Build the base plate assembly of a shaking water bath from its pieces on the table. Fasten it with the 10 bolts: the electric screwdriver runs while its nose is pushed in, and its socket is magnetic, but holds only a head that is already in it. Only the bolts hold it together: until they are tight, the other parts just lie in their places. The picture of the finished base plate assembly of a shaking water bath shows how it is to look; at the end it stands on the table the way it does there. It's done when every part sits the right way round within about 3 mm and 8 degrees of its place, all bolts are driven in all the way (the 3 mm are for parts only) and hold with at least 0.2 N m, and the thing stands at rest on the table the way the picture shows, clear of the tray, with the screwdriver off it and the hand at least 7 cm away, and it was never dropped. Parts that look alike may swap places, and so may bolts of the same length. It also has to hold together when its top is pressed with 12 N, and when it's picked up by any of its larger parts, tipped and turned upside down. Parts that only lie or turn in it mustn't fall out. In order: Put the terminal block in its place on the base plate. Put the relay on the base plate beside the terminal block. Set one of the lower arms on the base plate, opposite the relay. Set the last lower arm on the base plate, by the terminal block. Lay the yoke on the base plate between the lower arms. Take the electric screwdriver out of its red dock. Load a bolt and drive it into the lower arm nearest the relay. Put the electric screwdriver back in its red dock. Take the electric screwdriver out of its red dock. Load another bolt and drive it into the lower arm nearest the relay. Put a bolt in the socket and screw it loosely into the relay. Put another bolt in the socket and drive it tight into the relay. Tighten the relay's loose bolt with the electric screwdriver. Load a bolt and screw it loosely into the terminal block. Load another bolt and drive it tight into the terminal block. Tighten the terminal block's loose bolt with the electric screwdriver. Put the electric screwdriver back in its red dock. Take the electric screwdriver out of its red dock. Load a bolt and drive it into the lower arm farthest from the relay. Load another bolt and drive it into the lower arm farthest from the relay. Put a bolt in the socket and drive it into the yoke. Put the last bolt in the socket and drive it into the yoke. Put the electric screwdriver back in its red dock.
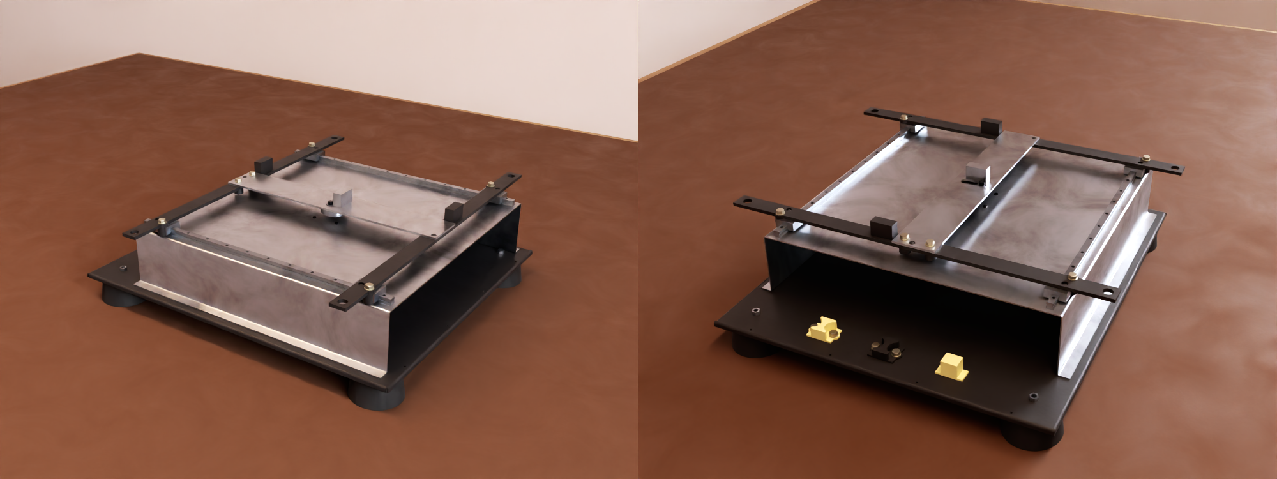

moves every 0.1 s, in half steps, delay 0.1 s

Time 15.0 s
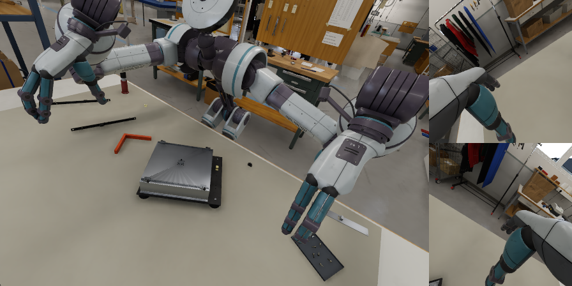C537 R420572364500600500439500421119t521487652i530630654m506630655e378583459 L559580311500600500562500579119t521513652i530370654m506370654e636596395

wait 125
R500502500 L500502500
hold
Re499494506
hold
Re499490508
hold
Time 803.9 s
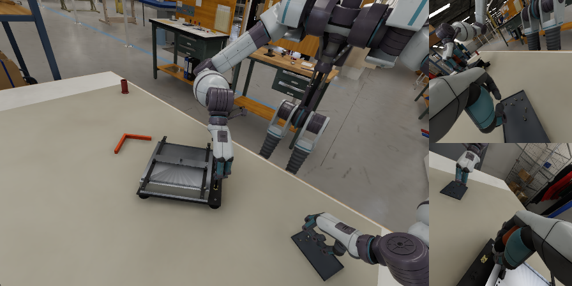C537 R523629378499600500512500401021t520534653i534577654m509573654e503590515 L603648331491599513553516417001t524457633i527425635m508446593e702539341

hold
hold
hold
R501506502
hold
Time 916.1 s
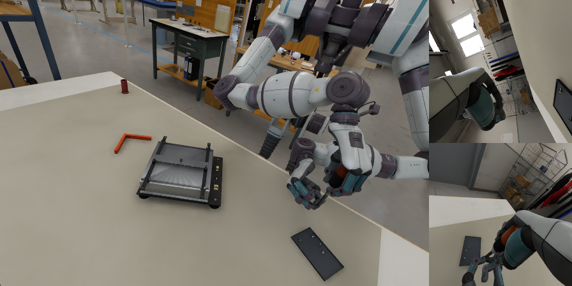C537 R597594342500600501502501400021t521534653i534578654m509573654e529585450 L598621342537514408589522539000t524451633i528435635m509445581e710591375

hold
hold
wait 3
Lt500498499i500501500
Lt500499500i500501500
Lt500501500i500499500
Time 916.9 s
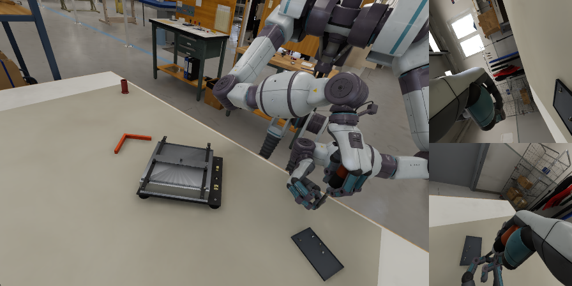C537 R597594342501600501504501400021t521534653i534578654m509573654e528585450 L598621342537514408589522539000t524451633i528435635m509445581e710591375

hold
Lt500502500i500498500
Lt500502500i500498500
Lt500505500i499494500m500500501
R500498500 Lt500506500i499491500m500501506
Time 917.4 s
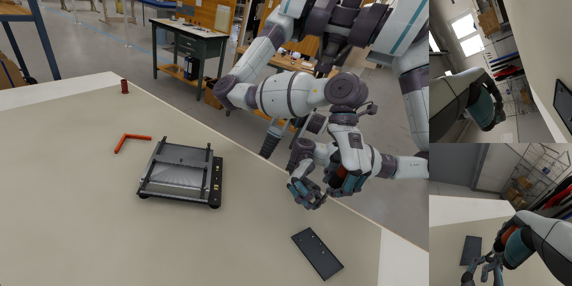C537 R597595342501600501504501400021t521534653i534578654m509573654e528585450 L598621342537514408589522539000t524453633i528432635m509445581e710591375

Lt500504500m500501508
Li500497500m500501508
Lm500500506
Li500501500
hold
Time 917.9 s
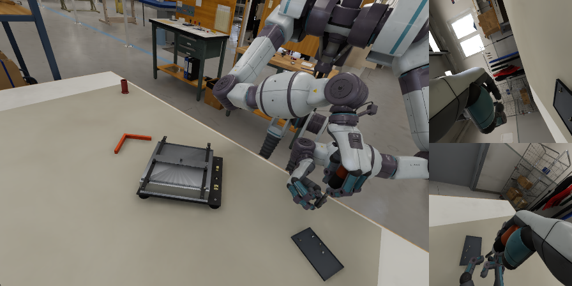C537 R597595342501600501504501400021t521534653i534578654m509573654e528585450 L598621342537514408589522539001t524458633i527425635m509446591e710591375

Lm500500501
R500494500
R500488500
R500478500
R501466502
R501460502
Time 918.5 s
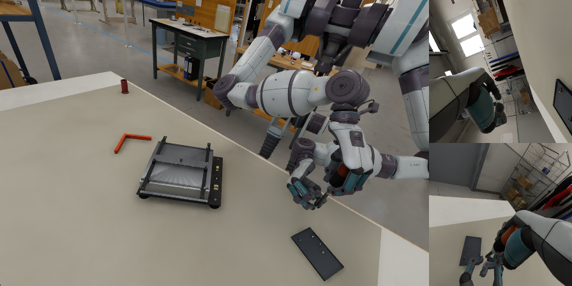C537 R597593342501600501504501400021t521534653i534578654m509573654e528584450 L598621342537514408589522539001t524458633i527425635m509446592e710591375

R500460500
R499472498
R499486498
hold
hold
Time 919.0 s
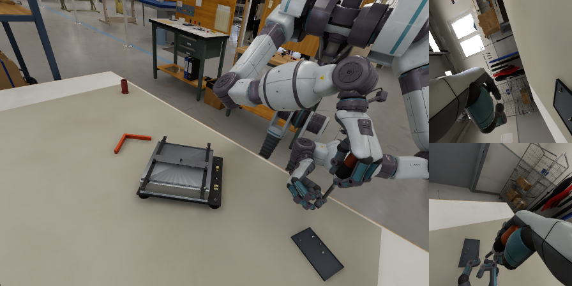C537 R597585342501600501504501400021t521534653i534578654m509573654e528581446 L598621342537514408589522539001t524458633i527425635m509446592e710591375

hold
hold
hold
hold
hold
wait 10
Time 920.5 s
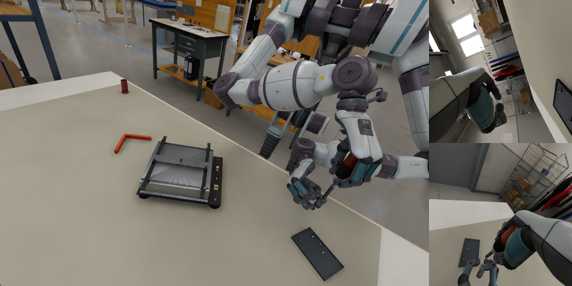C537 R597585342501600501504501400021t521534653i534578654m509573654e528581446 L598621342537514408589522539001t524458633i527425635m509446592e710591375

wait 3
R501492502 L500504500
R500480503 L500514500
R494464505 L502522499508502501500
R482450512e478476495 L503522495521508504500
R464448526500498500500e444454507 L505516491531512506500
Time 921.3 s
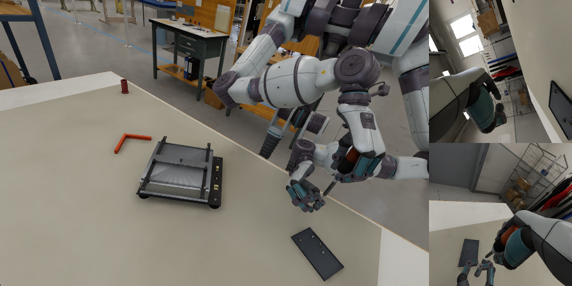C537 R596580343501600500504500400021t521534653i534578654m509573654e528580445 L598624341536519409590521539001t524458633i527425635m509446592e710591376

R441462545e422458534 L507514489533514506500
R423480557502498499500 L507514492533514506500
R415498560502496499500 L505514491536514507500
R417508559 L505514491536514507500
R418516558502498499500e442504588 L507514489535514508500
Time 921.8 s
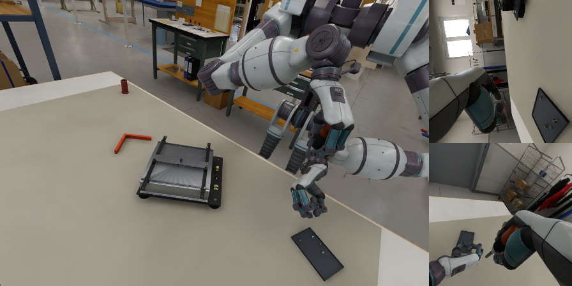C537 R578574356501600500507500400021t521534653i534578654m509573654e511573457 L599630339523548416593514533001t524458633i527425635m509446592e721582372

R420524557502498499500 L508516488535514508500
R418526558500496500500e466520594 L509514485536514507500e538438477
R420532560 L507514487536514507500
R420536560502498499500 L507516487536514507500
R420538560503498500500 L507516487536514507500
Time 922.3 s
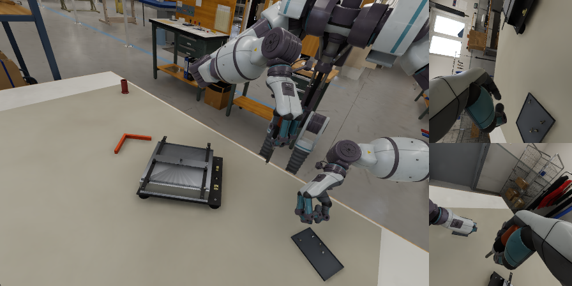C537 R556581372501600500509500400021t521534653i534578654m509573654e499577483 L601636337509574434596510525001t524458633i527425635m509446592e731568367

R420542557501498502500 L507516487536514507500
R423546554500498500500 L506518485535514508500
R428552550502498499500 L507518484535514508500
R434558545502498499500 L507518484536514507500
R437564543500498500500 L506520485536514507500
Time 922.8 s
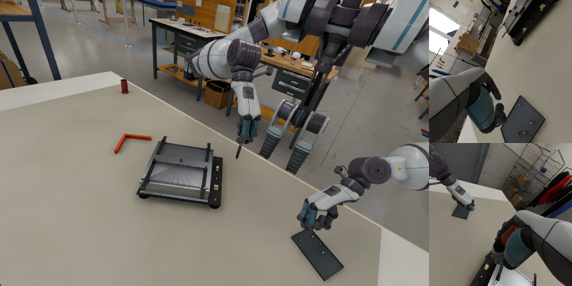C537 R535594387501600500511500401021t521534653i534578654m509573654e492576511 L602641335498592461598509516001t524458633i527425635m509446592e736555363

R446568538 L505520483533514506500
R466564528 L503516485531512506500
R481558515500498500500 L503512485527510504500
R489556509 L504514486524508504500
R495554507 L506514488521508504500
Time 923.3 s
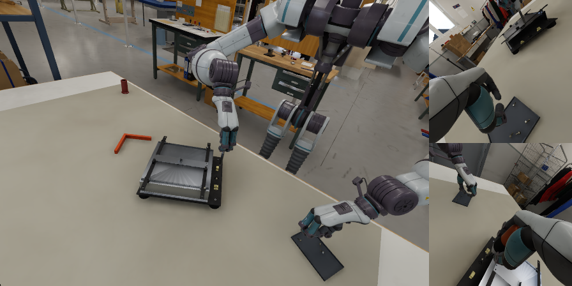C537 R525610395501600500513500401021t521534653i534578654m509573654e493576529 L602645333491599486599510508001t524458633i527425635m509446592e734545357

R499550506 L504510489518506503500
R501540502 L501504494511504501500
R500532500
R500520500
R500508500
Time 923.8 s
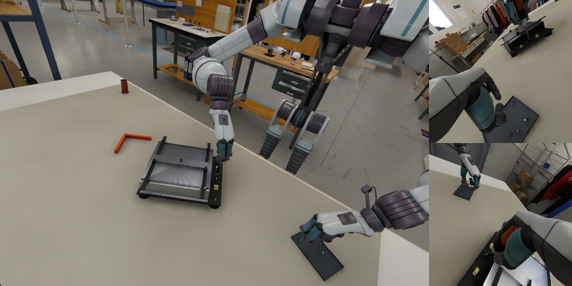C537 R524624395501600500513500401021t521534653i534578654m509573654e496580532 L603648331488599499599512505001t524458633i527425635m509446592e731541353

hold
hold
L500500500
hold
hold
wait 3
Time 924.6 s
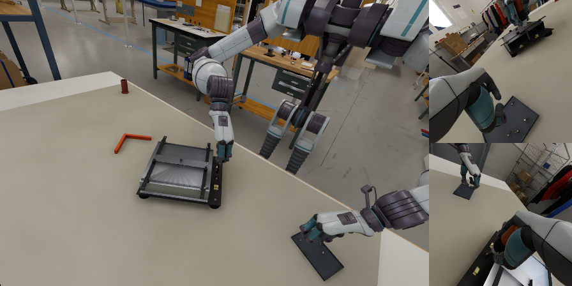C537 R524625395501600500513500401021t521534653i534578654m509573654e496580532 L603648331488599499599512505001t524458633i527425635m509446592e731541353

hold
hold
hold
hold
hold
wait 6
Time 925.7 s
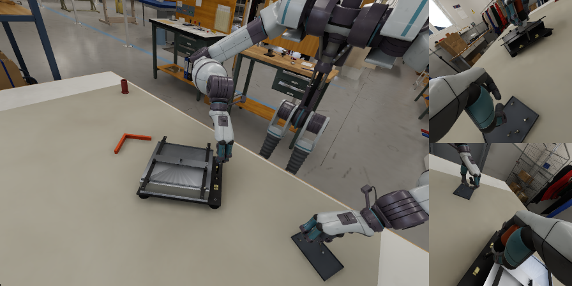C537 R524625395501600500513500401021t521534653i534578654m509573654e496580532 L603648331488599499599512505001t524458633i527425635m509446592e731541353

hold
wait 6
R500502500502500499500
R497504500
R497504500502500499500
R497504500
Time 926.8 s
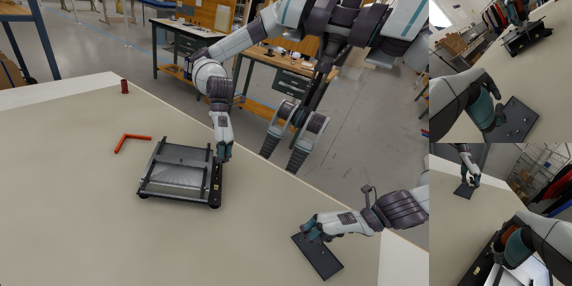C537 R524626395502600501513501401021t521534653i534578654m509573654e496580532 L603648331488599499599512505001t524458633i527425635m509446592e731541353

R499504498
R500504500
R500502500
R500502500
R500502500
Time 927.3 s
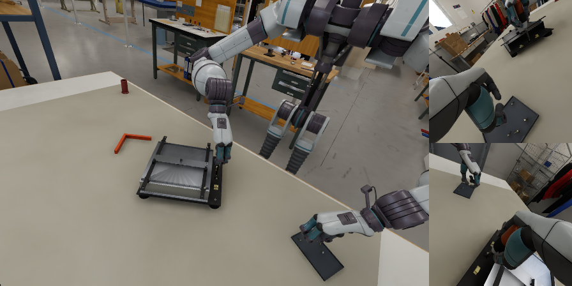C537 R524627395502600501513501401021t521534653i534578654m509573654e496581532 L603648331488599499599512505001t524458633i527425635m509446592e731541353

R501502502
hold
R501500502
R500502500
R500504500
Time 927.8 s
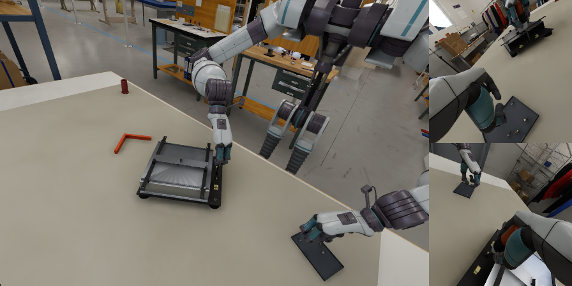C537 R524628395502600501513501401021t521534653i534578654m509573654e497581532 L603648331488599499599512505001t524458633i527425635m509446592e731541353

R502504499
R500498500
R500496500
R500496500
hold
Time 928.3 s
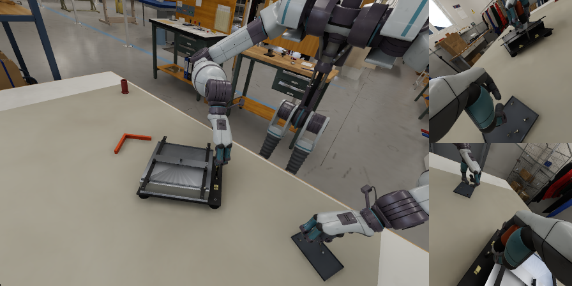C537 R524628395502600501513501401021t520534653i534578654m509573654e497581532 L603648331488599499599512505001t524458633i527425635m509446592e731541353

hold
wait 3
R500496500500500497500
R501498502
hold
R501502502
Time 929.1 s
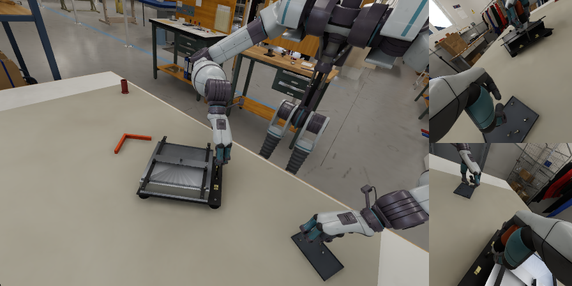C537 R524628395503600501513501401021t520534653i534578654m509573654e497581532 L603648331488599499599512505001t524458633i527425635m509446592e731541353

hold
R502502499
R502500499
R500498500
R500496500
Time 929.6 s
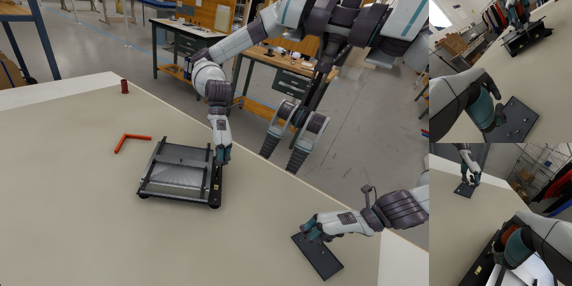C537 R524629395503600501513501401021t520534653i534578654m509573654e497581532 L603648331488599499599512505001t524458633i527425635m509446592e731541353

hold
hold
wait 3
R501496502
R504496505
R504498505
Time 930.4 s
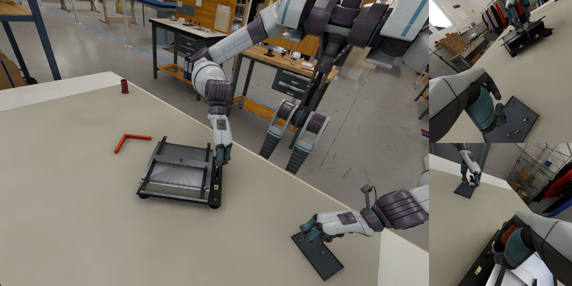C537 R524628395503600501513501401021t520534653i534578654m509573654e497581532 L603648331488599499599512505001t524458633i527425635m509446592e731541353

R503500500
R502500493
R497498493
R493498498
R493498503
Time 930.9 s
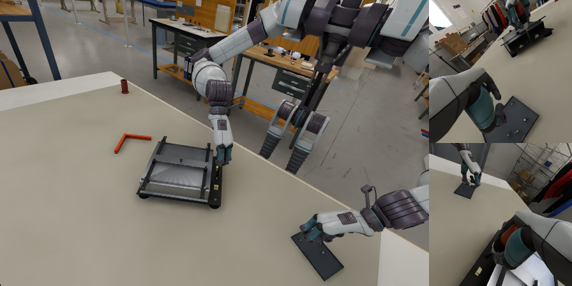C537 R524628395503600501513501401021t520534653i534578654m509573654e497582532 L603648331488599499599512505001t524458633i527425635m509446592e731541353

R498498507
R502498506
R507498502
R506498498
R503498495
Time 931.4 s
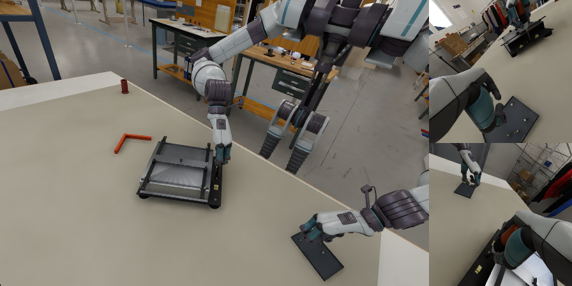C537 R524628396503600501513501401021t520534653i534578654m509573654e497581533 L603648331488599499599512505001t524458633i527425635m509446592e731541353

R498498494
R495498497
R494498502
R498498507
R502498506
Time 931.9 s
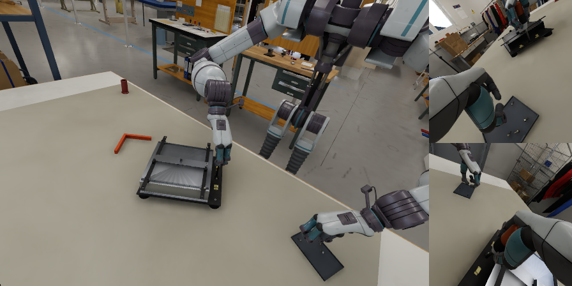C537 R524628395503600501513501401021t520534653i534578654m509573654e497581532 L603648331488599499599512505001t524458633i527425635m509446592e731541353

R506498501
R505500496
R502500493
R496500495
hold
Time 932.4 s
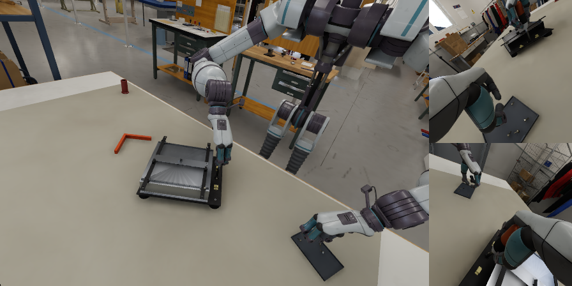C537 R524628395503600501513501401021t520534653i534578654m509573654e497582532 L603648331488599499599512505001t524458633i527425635m509446592e731541353

R495500504
hold
hold
R503500500
hold
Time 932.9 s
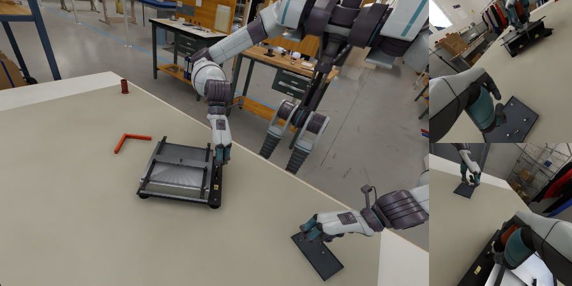C537 R524628395503600501513501401021t520534653i534578654m509573654e497581532 L603648331488599499599512505001t524458633i527425635m509446592e731541353

hold
hold
hold
hold
hold
R499500498
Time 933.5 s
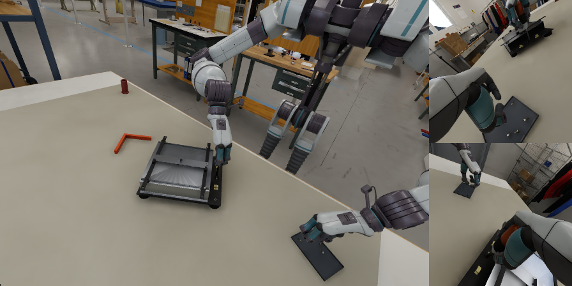C537 R524628395503600501513501401021t520534653i534578654m509573654e497581532 L603648331488599499599512505001t524458633i527425635m509446592e731541353

R497498497
hold
hold
hold
hold
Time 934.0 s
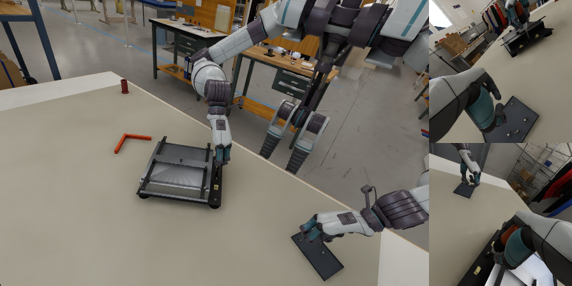C537 R523628395503600501513501401021t520534653i534578654m509573654e497581532 L603648331488599499599512505001t524458633i527425635m509446592e731541353

hold
hold
hold
hold
hold
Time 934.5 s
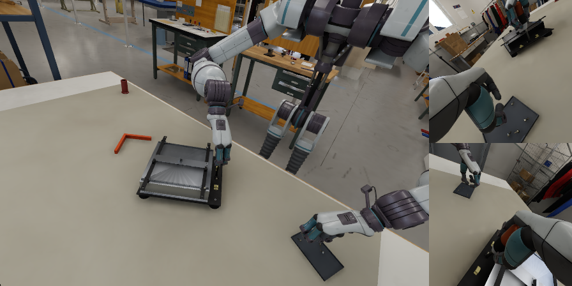C537 R523628395503600501513501401021t520534653i534578654m509573654e497581532 L603648331488599499599512505001t524458633i527425635m509446592e731541353

hold
hold
hold
hold
Rt506523493
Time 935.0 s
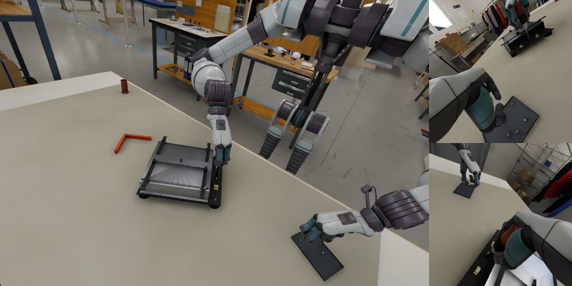C537 R523628395503600501513501401021t520534653i534578654m509573654e497581532 L603648331488599499599512505001t524458633i527425635m509446592e731541353

hold
hold
hold
hold
hold
hold
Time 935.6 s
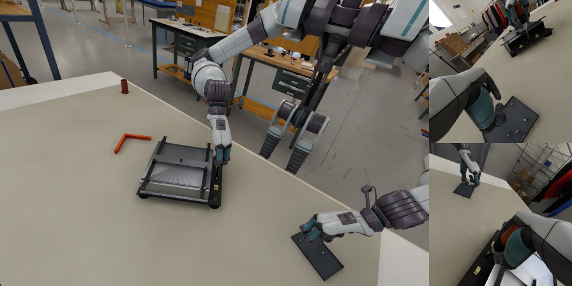C537 R523628395503600501513501401021t521534653i534578654m509573654e497581532 L603648331488599499599512505001t524458633i527425635m509446592e731541353

hold
hold
hold
hold
hold
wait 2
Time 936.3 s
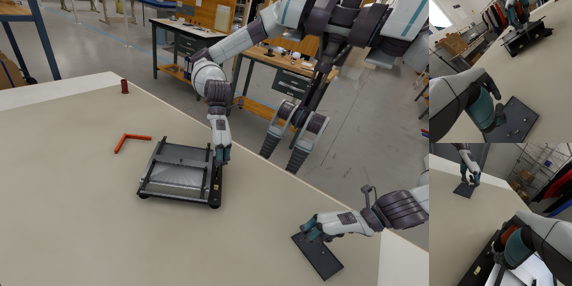C537 R523628395503600501513501401021t521534653i534578654m509573654e497581532 L603648331488599499599512505001t524458633i527425635m509446592e731541353

hold
hold
hold
hold
hold
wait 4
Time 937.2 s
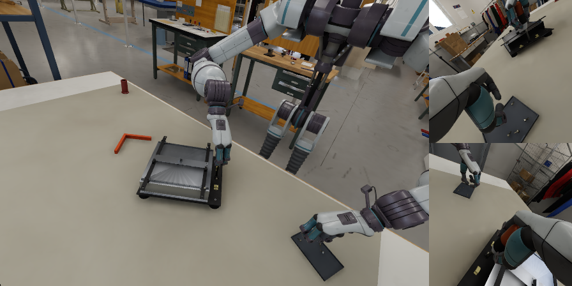C537 R523628395503600501513501401021t521534653i534578654m509573654e497581532 L603648331488599499599512505001t524458633i527425635m509446592e731541353

hold
Rt505523493
hold
hold
hold
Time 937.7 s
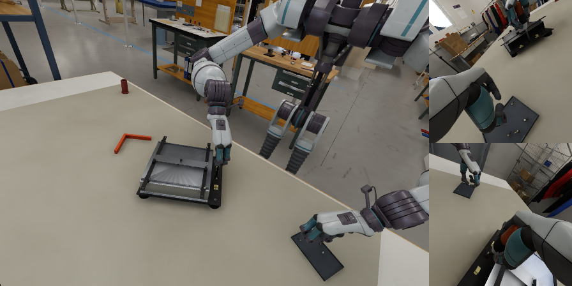C537 R523628395503600501513501401021t521534653i534578654m509573654e497581532 L603648331488599499599512505001t524458633i527425635m509446592e731541353

hold
hold
hold
hold
hold
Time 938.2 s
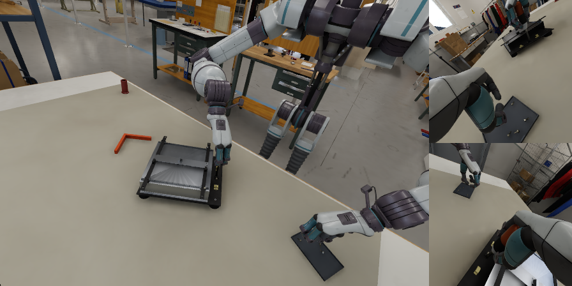C537 R523628395503600501513501401021t521534653i534578654m509573654e497581532 L603648331488599499599512505001t524458633i527425635m509446592e731541353

hold
hold
R501500502
R504500505500500503500
R505500503
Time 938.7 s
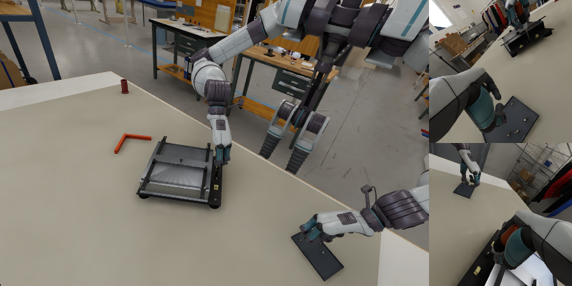C537 R524628395503600501513501401021t521534653i534578654m509573654e497581532 L603648331488599499599512505001t524458633i527425635m509446592e731541353

R505500496500500500500
R499500493
R493500495
R492500499
R494500505
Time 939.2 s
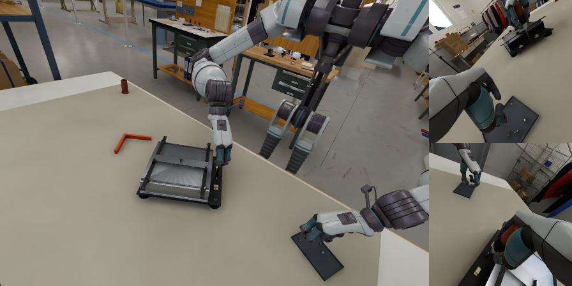C537 R524628395502600502513501401021t521534653i534578654m509573654e497582531 L603648331488599499599512505001t524458633i527425635m509446592e731541353

R499500508
R503500507
R506500501
R506500495
R502500493
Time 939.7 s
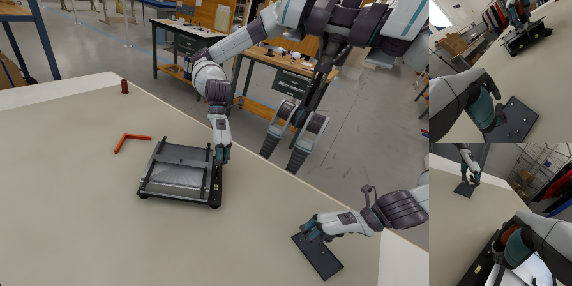C537 R524628396502600501513501401021t521534653i534578654m509573654e497581533 L603648331488599499599512505001t524458633i527425635m509446592e731541353

R496500495
R493498498
R495498504
R499500506
R503500503
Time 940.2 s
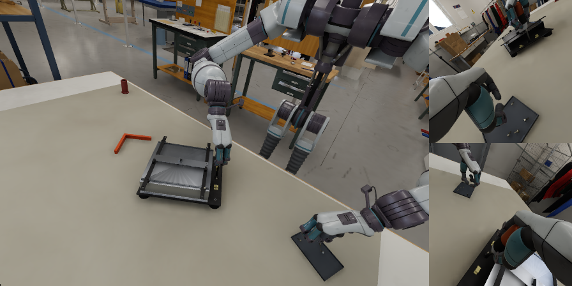C537 R523629395503600502513501401021t521534653i534578654m509573654e497581532 L603648331488599499599512505001t524458633i527425635m509446592e731541353

R504500499
R505500496
R501498494t504523494
R496498495
R494500499
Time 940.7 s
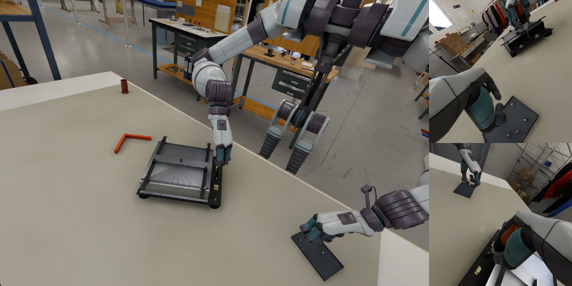C537 R524629395502600501513501401021t521534653i534578654m509573654e497582532 L603648331488599499599512505001t524458633i527425635m509446592e731541353

R495500504
R499500506
R503500503
R504500499
R503500497
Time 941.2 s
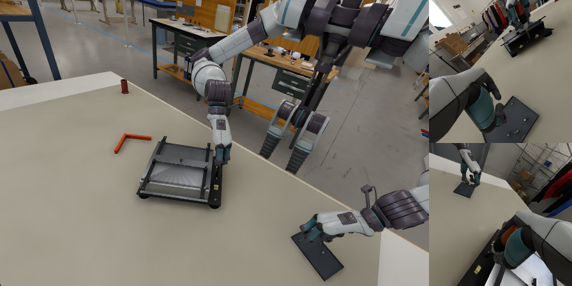C537 R524629396503600501513501401021t521535653i534578654m509573654e497581532 L603648331488599499599512505001t524458633i527425635m509446592e731541353

R500500497
R497500497
hold
hold
R498500501
